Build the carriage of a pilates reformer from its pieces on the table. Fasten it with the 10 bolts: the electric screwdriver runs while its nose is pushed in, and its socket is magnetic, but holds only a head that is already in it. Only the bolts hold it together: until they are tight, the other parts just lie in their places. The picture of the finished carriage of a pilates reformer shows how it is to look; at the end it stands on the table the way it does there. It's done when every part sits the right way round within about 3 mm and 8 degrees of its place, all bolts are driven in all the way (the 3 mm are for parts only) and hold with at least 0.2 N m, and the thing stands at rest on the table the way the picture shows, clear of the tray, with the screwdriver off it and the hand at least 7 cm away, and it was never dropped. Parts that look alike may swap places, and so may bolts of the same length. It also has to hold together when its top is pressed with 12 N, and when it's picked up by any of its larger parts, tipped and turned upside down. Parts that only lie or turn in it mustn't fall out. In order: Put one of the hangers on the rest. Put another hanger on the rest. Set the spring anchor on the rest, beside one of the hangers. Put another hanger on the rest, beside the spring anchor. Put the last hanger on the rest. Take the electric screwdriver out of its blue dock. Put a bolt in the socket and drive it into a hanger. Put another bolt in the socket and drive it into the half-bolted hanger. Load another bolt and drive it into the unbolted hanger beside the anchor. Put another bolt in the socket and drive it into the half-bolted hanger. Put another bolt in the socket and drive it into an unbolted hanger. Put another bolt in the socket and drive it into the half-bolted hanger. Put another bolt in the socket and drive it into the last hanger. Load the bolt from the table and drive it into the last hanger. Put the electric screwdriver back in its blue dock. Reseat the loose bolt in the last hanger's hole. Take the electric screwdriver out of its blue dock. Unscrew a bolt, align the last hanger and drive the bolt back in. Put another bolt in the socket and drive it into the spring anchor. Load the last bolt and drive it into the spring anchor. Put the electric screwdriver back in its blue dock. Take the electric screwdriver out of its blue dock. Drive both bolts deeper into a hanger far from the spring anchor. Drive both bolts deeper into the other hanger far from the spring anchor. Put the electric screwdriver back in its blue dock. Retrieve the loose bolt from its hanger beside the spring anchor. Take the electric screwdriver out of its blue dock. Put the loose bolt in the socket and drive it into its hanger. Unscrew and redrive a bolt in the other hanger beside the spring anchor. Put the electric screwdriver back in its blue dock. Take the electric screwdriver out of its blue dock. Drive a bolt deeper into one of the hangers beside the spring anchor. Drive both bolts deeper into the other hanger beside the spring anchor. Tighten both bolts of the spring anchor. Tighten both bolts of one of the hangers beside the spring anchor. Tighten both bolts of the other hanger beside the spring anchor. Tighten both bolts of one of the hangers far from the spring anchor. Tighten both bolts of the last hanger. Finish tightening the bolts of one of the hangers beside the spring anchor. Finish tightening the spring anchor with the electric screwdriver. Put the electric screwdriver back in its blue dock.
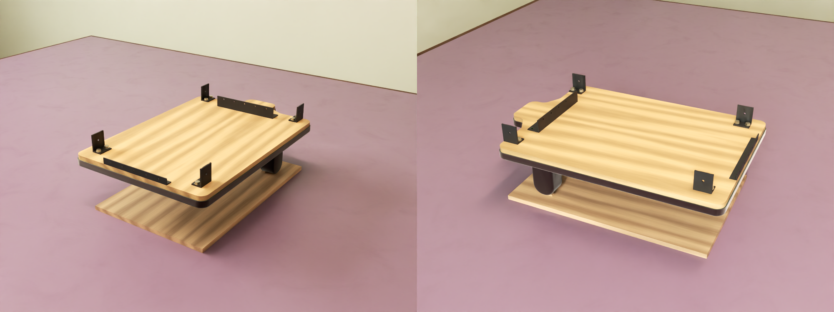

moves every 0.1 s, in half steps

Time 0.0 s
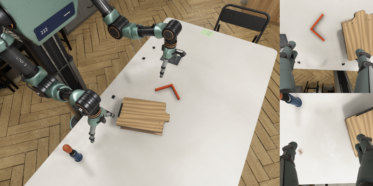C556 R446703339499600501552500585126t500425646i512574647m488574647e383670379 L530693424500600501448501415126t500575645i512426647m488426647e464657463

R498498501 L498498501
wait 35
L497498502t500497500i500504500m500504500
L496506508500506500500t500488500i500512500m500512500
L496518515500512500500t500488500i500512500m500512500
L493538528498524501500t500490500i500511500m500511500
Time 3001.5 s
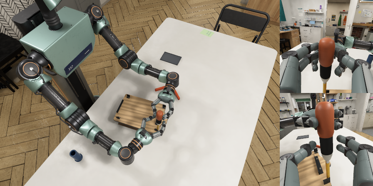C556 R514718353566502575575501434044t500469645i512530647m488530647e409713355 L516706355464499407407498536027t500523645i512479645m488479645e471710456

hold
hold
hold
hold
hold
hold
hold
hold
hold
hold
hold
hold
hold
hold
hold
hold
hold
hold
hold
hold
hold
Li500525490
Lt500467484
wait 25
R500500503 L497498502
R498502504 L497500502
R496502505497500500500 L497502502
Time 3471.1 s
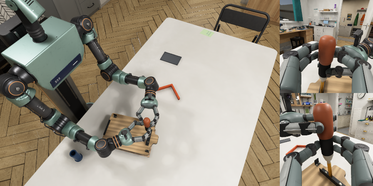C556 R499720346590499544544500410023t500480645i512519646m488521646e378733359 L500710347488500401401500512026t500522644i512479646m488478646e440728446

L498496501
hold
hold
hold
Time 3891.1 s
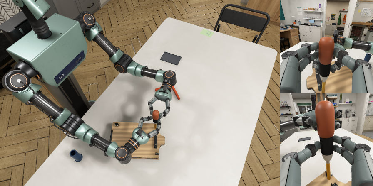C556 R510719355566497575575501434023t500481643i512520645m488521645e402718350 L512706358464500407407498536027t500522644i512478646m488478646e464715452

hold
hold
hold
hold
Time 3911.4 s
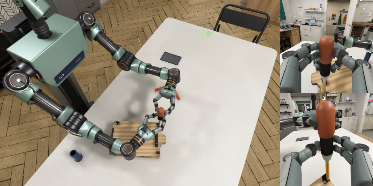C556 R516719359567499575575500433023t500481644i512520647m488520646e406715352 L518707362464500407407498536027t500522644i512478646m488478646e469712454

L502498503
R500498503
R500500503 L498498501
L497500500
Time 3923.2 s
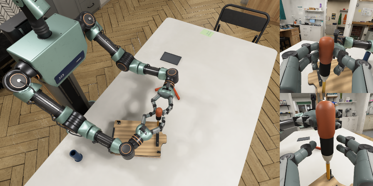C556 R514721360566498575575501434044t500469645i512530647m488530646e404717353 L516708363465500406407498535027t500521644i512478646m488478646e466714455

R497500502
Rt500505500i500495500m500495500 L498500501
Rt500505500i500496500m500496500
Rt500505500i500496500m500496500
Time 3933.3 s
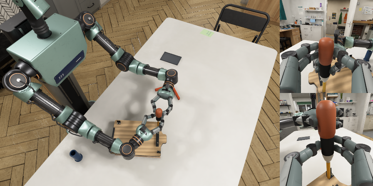C556 R514723360566498575575501434023t500482645i512522646m488521646e405716353 L516710362465501406406500535028t500521645i512477646m488477646e466715455

hold
R499502498
R499496498 L498498501i500527489
R499492498 L498494501
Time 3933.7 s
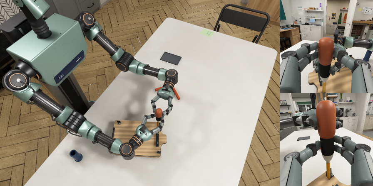C556 R514722360566498575575501434023t500482645i512522646m488521646e405716353 L515709362465501406406500535028t500521645i512477646m488477646e466714454

R498492501 L498492501
hold
R498496501 L497496502
hold
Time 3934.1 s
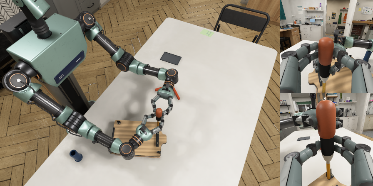C556 R514722360566498575575501434023t500482645i512522646m488521646e405716353 L516709362465501406406500535027t500521645i512477646m488477646e466714454

hold
Lt500469484
hold
hold
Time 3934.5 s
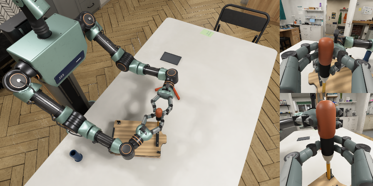C556 R514722360566498575575501434023t500482645i512522646m488521646e405716353 L516709362465501406406500535028t500521645i512477646m488477646e466714455

hold
hold
R497498500 L498498501
R497502500 L498502501
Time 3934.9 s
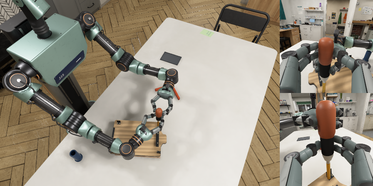C556 R514722360566498575575501434023t500482645i512522646m488521646e405716353 L516709362465501407407500535028t500521645i512477646m488477646e466714455

R497506500 L497506502m500527489
R497508500 L497510502
R497508500
R499504498
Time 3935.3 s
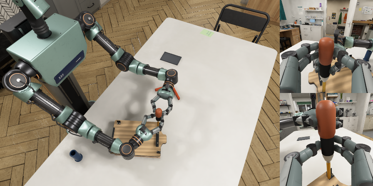C556 R514723360566498575575501434022t500482644i512522646m488522646e405716353 L515710362465501406406500535027t500522645i512478645m488477645e466714455

R499500498m500471487 L498500501t500468483i500526490
R499496498i500474489 L496496501t500467483m500526490
R499492498 L496494501
R499492498 L497492502
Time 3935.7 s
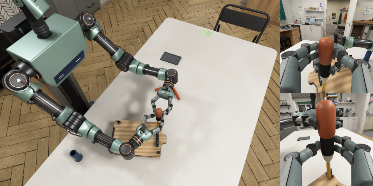C556 R514722360566498575575501434022t500482645i512521646m488521646e405716353 L515709362465501406406500535027t500521645i512477646m488477646e466715455

Ri500474490
hold
Lm500527489
Ri500475490m500472488
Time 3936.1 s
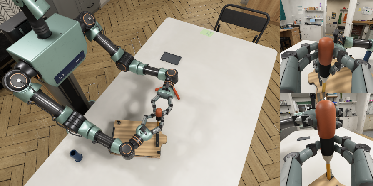C556 R514722360566498575575501434022t500482645i512521646m488521646e405716353 L515709362465501406406500535027t500521645i512477646m488477646e466715455

hold
hold
hold
hold
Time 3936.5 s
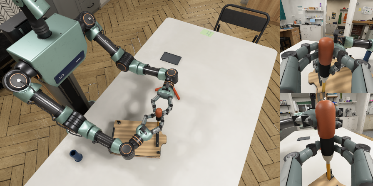C556 R514722360566498575575501434022t500482645i512521646m488521646e405716353 L515709362465501406406500535027t500521645i512477646m488477646e466715455

Lt500468484
hold
L497498500
R497500500 L497500500
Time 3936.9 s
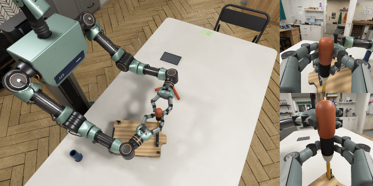C556 R514722360566498575575501434022t500482645i512521646m488521646e405716353 L515709362465501406406500535027t500521645i512477646m488477646e466714455

R497504500 L497504500
R498508501 L498508501
R498508501 L498510501
R498506501
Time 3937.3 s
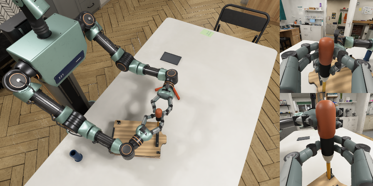C556 R514723360566498575575501434022t500482644i512522646m488521646e405716353 L516710362465501406406500535027t500522645i512478645m488478645e466714454

Rm500472487
Ri500474489 Lt500467483
Rm500471487 Lm500526490
hold
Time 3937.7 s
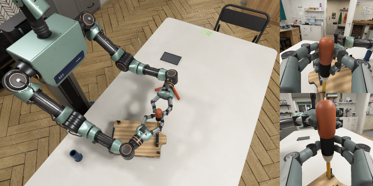C556 R514723360566498575575501434022t500482644i512521646m488521646e405716353 L515710362465501406406500535027t500522645i512478646m488478646e466714454

hold
L498502501
R498496501 L498498501
R498492501 L498494501
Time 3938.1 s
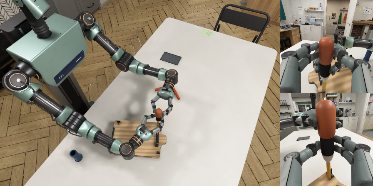C556 R514722360566498575575501434022t500482644i512521646m488521646e405716353 L515709362465501406406500535027t500522645i512478646m488477646e466714454

R497492500 L498492501
R497494500 L498494501
hold
hold
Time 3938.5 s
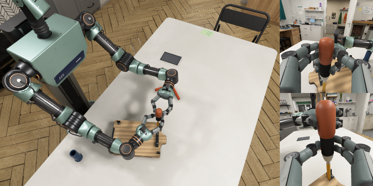C556 R514722360566498575575501434022t500482644i512521646m488521646e405716353 L516709362465501406406499535027t500522645i512478646m488478646e466714454

hold
hold
hold
hold
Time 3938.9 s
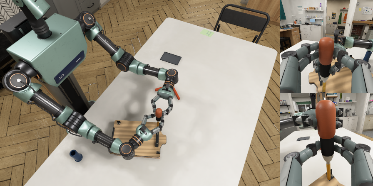C556 R514722360566498575575501434022t500482644i512521646m488521646e405716353 L516709362465501406406499535027t500522645i512478646m488478646e466714454

hold
hold
R496500501 L497500502
R496502501 L497502502
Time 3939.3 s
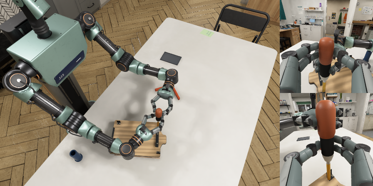C556 R514722360566498575575501434022t500482644i512521646m488521646e405716353 L516709362465501406406500535027t500522645i512478646m488478646e466714454

R497506500 L498506501
R497508500 L500510503
R497508500
L498506501i500525491
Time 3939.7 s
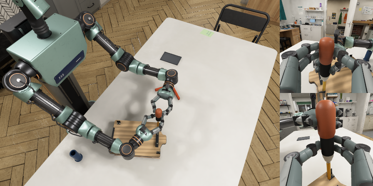C556 R514723360566498575575501434022t500482644i512521646m488521646e405716353 L516710362465501406406500535027t500522645i512478645m488478646e466714455

Rt500529485 Lt500467482m500525490
hold
hold
Lt500467483
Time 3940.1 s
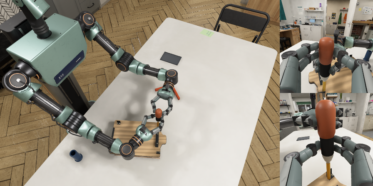C556 R514723360566498575575501434022t500482645i512521646m488521646e405716353 L515710362465501406406500535027t500522645i512478646m488478646e466714454

R497502500i500475490 Lm500526490
R497500500 L500500503
R497496500 L500496503
R497492500t500530484 L500492503
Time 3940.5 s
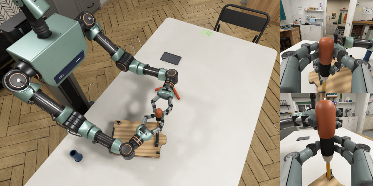C556 R514722360566498575575501434022t500482645i512521646m488521646e405716353 L516709362465501406406500535027t500522645i512478646m488477646e466714454

R497492500 L498492501
L497494502
R496496501 L497496502
Li500526490
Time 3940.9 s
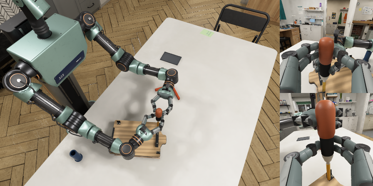C556 R514722360566498575575501434022t500482645i512521646m488521646e405716353 L516709362465501406406499535027t500522645i512478646m488477646e466714455

hold
hold
hold
hold
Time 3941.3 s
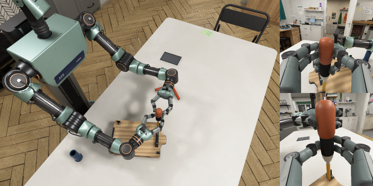C556 R514722360566498575575501434022t500482645i512521646m488521646e405717353 L516709362465501406406499535027t500522645i512478646m488477646e466715455

R497496500500496500500t500516494i500487496m500485495 L497496502502498499500
R499496498500490500500t500499500i500499500m500499500 L497496502500492500500
R497494500500488500500t500499500i500501500m500501500 L497494502500490500500
Rt500498500i500503500m500503500
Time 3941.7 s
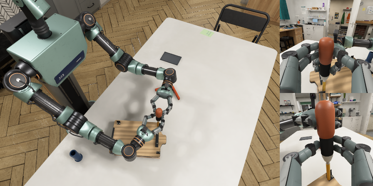C556 R514721360562498578578501438026t500479645i512522646m488522646e407713351 L516709362470502405405499530027t500522645i512478646m488477646e464717456

R496494501t500498499i500504500m500504500 Lm500526489
R496494501t500491500i500508500m500508500 L496492501
R496494501t500490500 Lt500468483
Rt500493500i500504500m500504500 L497492500
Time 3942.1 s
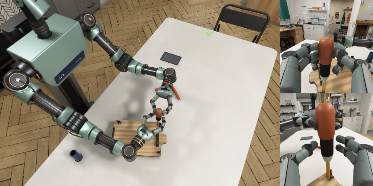C556 R514721360562498579579501438042t500471645i512529646m488529646e408713351 L516709362470502405405499530027t500521645i512477646m488477646e464717456

R497496502t500497500 L497490500
R497496502 L496490501
R497494502 L496492501m500527489
R498492501 L498494501
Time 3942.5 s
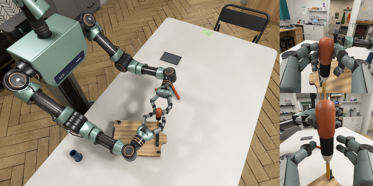C556 R514720360562498579579501438044t500469645i512530646m488530646e408713351 L515707362469502405405499531027t500521645i512477646m488477646e464717456

R498492501 L498492501
R496492501499504498500 L498492501500504500500
R494492502499508498500 L498490501500508500500
R494490502500510500500 L498488501500508500500
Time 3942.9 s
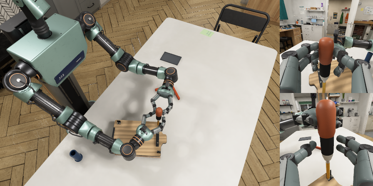C556 R514719360565498576576501435044t500469645i512530646m488530646e406715352 L516706362466502406406499534027t500521645i512477646m488477646e465715455

L498490501500506500500
R498494501500504500500
hold
hold
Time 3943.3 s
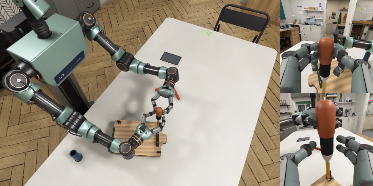C556 R514719360567498575575501433044t500469645i512530646m488530646e404717353 L516705362464502407407499536027t500521645i512477646m488477646e467714454

hold
hold
hold
hold
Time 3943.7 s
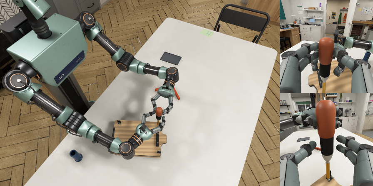C556 R514719360567498575575501433044t500469645i512530646m488530646e404717353 L516705362464502407407499536027t500521645i512477646m488477646e467714454

hold
hold
hold
hold
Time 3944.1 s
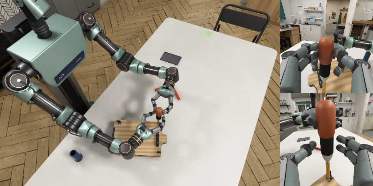C556 R514719360567498575575501433044t500469645i512530646m488530646e404717353 L516705362464502407407499536027t500521645i512477646m488477646e467714454

hold
hold
hold
hold
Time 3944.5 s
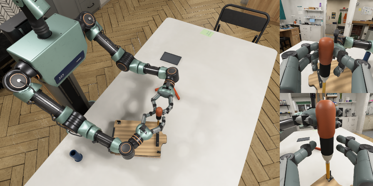C556 R514719360567498575575501433044t500469645i512530646m488530646e404717353 L516705362464502407407499536027t500521645i512477646m488477646e467714454

hold
hold
hold
Lt500469484
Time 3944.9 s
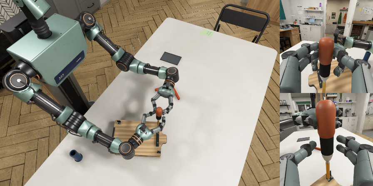C556 R514719360567498575575501433044t500469645i512530646m488530646e404717353 L516705362464502407407499536027t500521645i512477646m488477646e467714454

hold
hold
hold
hold
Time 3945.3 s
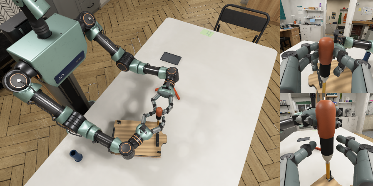C556 R514719360567498575575501433044t500469645i512530646m488530646e404717353 L516705362464502407407499536027t500521645i512477646m488477646e467714454

hold
hold
hold
hold
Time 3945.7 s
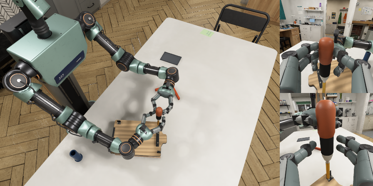C556 R514719360567498575575501433044t500469645i512530646m488530646e404717353 L516705362464502407407499536027t500521645i512477646m488477646e467714454

hold
hold
hold
hold
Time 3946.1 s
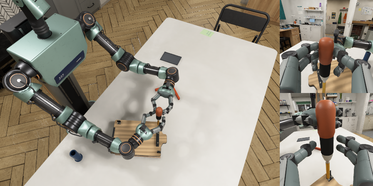C556 R514719360567498575575501433044t500469645i512530646m488530646e404717353 L516705362464502407407499536027t500521645i512477646m488477646e467714454

hold
hold
hold
hold
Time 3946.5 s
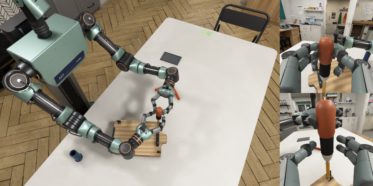C556 R514719360567498575575501433044t500469645i512530646m488530646e404717353 L516705362464502407407499536027t500521645i512477646m488477646e467714454

hold
hold
hold
hold
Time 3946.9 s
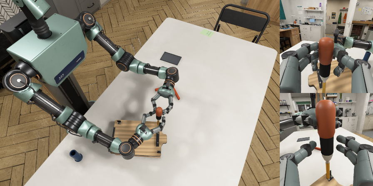C556 R514719360567498575575501433044t500469645i512530646m488530646e404717353 L516705362464502407407499536027t500521645i512477646m488477646e467714454

hold
Lm500527488
hold
hold
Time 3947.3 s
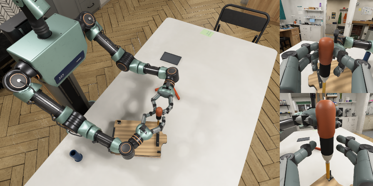C556 R514719360567498575575501433044t500469645i512530646m488530646e404717353 L516705362464502407407499536027t500521645i512477646m488477646e467714454

hold
hold
hold
hold
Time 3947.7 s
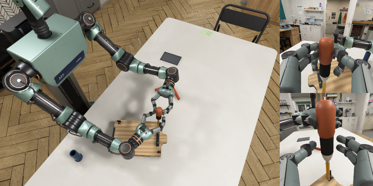C556 R514719360567498575575501433044t500469645i512530646m488530646e404717353 L516705362464502407407499536027t500521645i512477646m488477646e467714454

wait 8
R496496501502500499500
R497496500 L498496501
R502498499 L504498499
R509496498500498497500t500502500i500498500m500498500 L509498498
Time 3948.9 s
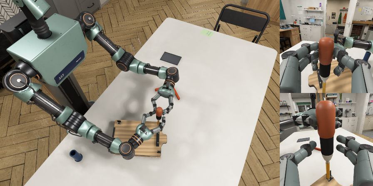C556 R514718360567497575575501433044t500469645i512530646m488530646e405716353 L516706362464502407407499536027t500521645i512477646m488477646e467713454

R513498498t500504500i500496500m500495500 L513500498
R513498498t500504500 L513502498
R507500500t500504500i500496500m500495500 L509500498
Rt500504500i500496500m500495500
